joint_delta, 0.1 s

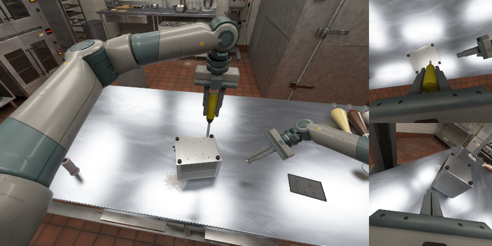R joints 70 47 -95 73 -42 69 -124, 586 -217 128, -27 74 -61, 81 52 27, 2. L joints 95 13 -82 90 -85 99 78, 599 -16 376, 0 0 -100, 0 -100 0, 33. Torso joints 782. Camera 139 11 752, 71 11 -69, 15 -99 0

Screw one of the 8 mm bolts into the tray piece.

R455498536550605407604498 L501499500499501501500490
